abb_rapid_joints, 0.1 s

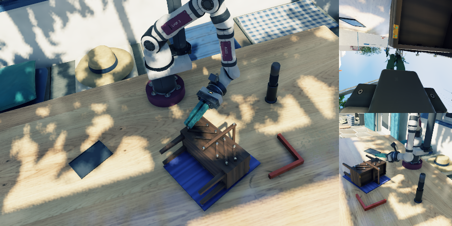R joints -50 46 129 -102 94 -34, 323 28 151, 55 -81 -22, 83 56 0, 6. Camera 971 -83 947, -67 5 -74, 24 96 -14
MoveAbsJ [-49.9,45.5,128.6,-101.6,94.4,-34.5], vmax, fine, tool0;
g_MoveTo 6.0;

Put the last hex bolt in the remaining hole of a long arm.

MoveAbsJ [-49.9,46.8,128.2,-101.6,94.1,-33.6], vmax, fine, tool0;
g_MoveTo 0.0;
